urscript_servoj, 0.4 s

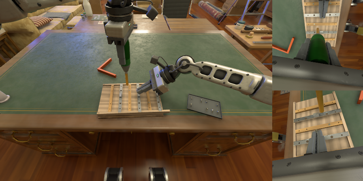R joints 63 40 -79 96 -72 49 -54, 440 -18 76, -3 77 -64, 100 5 0, 2. L joints 101 18 -87 85 -79 97 -35, 460 41 234, -1 -1 -100, -98 21 0, 38. Torso joints 352. Base. Head 0 50. Camera 117 0 461, 64 0 -77, 0 -100 0
servoj([1.0965, 0.7049, -1.3746, 1.6765, -1.2626, 0.8586, -0.9491]) # right
rq_move(251) # right
servoj([1.7693, 0.3227, -1.5266, 1.4817, -1.3845, 1.6908, -0.6039]) # left
rq_move(168) # left
set_torso([0.352])
set_base([0.000, 0.000, 0.0000])
set_head([-0.0017, 0.8723])

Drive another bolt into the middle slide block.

servoj([1.0066, 0.7029, -1.2413, 1.6113, -1.0506, 0.9140, -1.1714]) # right
rq_move(255) # right
servoj([1.8272, 0.3454, -1.4818, 1.5294, -1.3248, 1.7517, -0.5603]) # left
rq_move(255) # left
set_head([-0.0006, 0.8723])
